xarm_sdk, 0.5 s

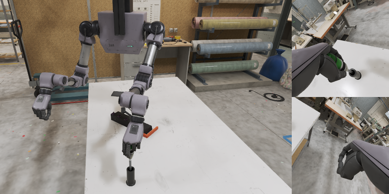R 500 -329 207, 0 0 -100, 100 0 0, 0, tips 16 41 108, 21 51 109, 5 44 70, -11 40 62, -27 38 56. L 673 171 201, -5 0 -100, -99 16 5, 29, tips 15 -25 124, 22 -68 126, 5 -69 126, -12 -43 56, -28 -40 51. Base. Camera 1366 326 831, -89 -11 -45, -13 99 2
right.set_servo_cartesian([499.7, -328.6, 207.2, -179.9, -0.1, 90.1])
right.set_gripper_position(0)
right.move_thumb(15.7, 41.0, 107.6)
right.move_index(21.2, 50.7, 109.2)
right.move_middle(5.0, 43.9, 69.8)
right.move_ring(-11.4, 40.2, 62.4)
right.move_little(-27.2, 38.1, 56.5)
left.set_servo_cartesian([673.1, 171.2, 200.6, 177.2, -0.8, -99.4])
left.set_gripper_position(254)
left.move_thumb(14.5, -24.8, 124.0)
left.move_index(22.4, -68.4, 125.5)
left.move_middle(5.0, -68.6, 125.5)
left.move_ring(-11.8, -42.7, 56.0)
left.move_little(-27.7, -40.1, 50.6)
base.move(0.0, 0.0, 0.0)

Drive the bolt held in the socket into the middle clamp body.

right.set_servo_cartesian([500.1, -328.4, 207.2, -179.9, 0.0, 90.3])
right.set_gripper_position(5)
right.move_thumb(16.0, 42.2, 107.0)
right.move_index(21.2, 49.9, 108.1)
right.move_ring(-11.5, 40.2, 62.4)
right.move_little(-27.2, 38.0, 56.6)
left.set_servo_cartesian([673.3, 171.3, 240.0, 177.1, -0.8, -99.5])
left.set_gripper_position(122)
left.move_thumb(18.4, -55.3, 113.0)
left.move_index(20.9, -49.8, 119.5)
left.move_middle(5.0, -51.1, 118.5)
left.move_ring(-11.5, -41.9, 56.3)
left.move_little(-27.4, -39.6, 51.1)
base.move(-0.1, 0.1, 0.0)
